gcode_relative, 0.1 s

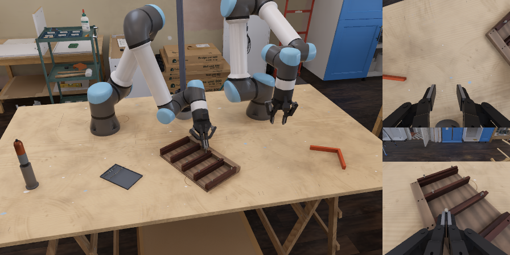R 382 25 832, 76 0 -64, 0 -100 0, 2. L 430 330 951, 0 0 -100, -26 -97 0, 40. Camera 1469 -268 1615, -83 18 -53, 20 98 1

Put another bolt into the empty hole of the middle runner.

T1 G91 G1 X0.1 Y0.0 Z-0.8 A0.0 B0.0 C0.0 S0.2
